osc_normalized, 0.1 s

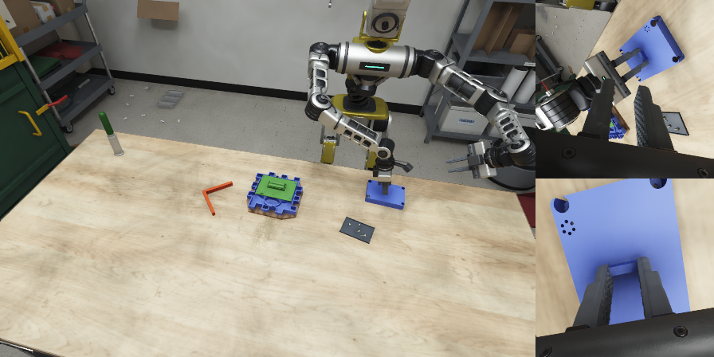R 440 107 42, 3 26 -97, 99 -13 -1, 25. L 493 271 245, -41 -56 -72, 74 25 -62, 21. Base. Camera 1384 -214 983, -69 -12 -71, -17 99 0

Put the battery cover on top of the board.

[0.000, -0.003, 0.016, 0.000, 0.000, 0.000, 0.99, 0.000, 0.000, 0.000, 0.000, 0.000, 0.000, 0.62, 0.000, 0.000, 0.000]
